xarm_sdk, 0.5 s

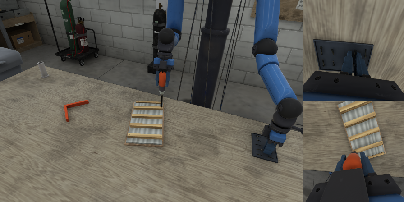R 457 -127 177, 32 7 -95, 24 -97 1, 39. L 519 395 17, -1 0 -100, 100 -2 -1, 12. Base. Camera 1239 183 665, -74 -35 -58, -43 90 1
right.set_servo_cartesian([457.1, -127.2, 177.2, 179.7, -18.9, 14.1])
right.set_gripper_position(353)
left.set_servo_cartesian([518.8, 395.4, 17.1, -179.6, -0.1, 89.0])
left.set_gripper_position(112)
base.move(0.0, 0.0, 0.0)

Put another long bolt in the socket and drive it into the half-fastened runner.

right.set_servo_cartesian([457.0, -128.0, 172.1, 179.7, -18.7, 14.1])
right.set_gripper_position(10)
left.set_servo_cartesian([519.3, 395.6, 15.2, -179.6, -0.2, 89.1])
left.set_gripper_position(4)
base.move(0.0, 0.1, 0.0)
